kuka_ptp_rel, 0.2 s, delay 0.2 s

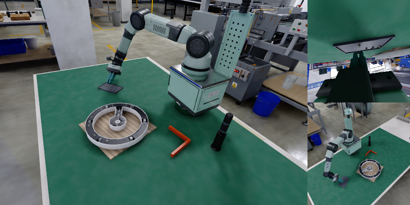R joints 61 74 -8 75 64 66 32, 361 -444 39, 60 44 -66, -60 80 0, 6. Camera 659 572 616, -45 -67 -58, -85 52 6

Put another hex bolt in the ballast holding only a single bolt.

PTP_REL {A1 -5.63, A2 -5.38, A3 -0.09, A4 9.05, A5 0.91, A6 -7.56, A7 -0.71}
GRIP(0.1)
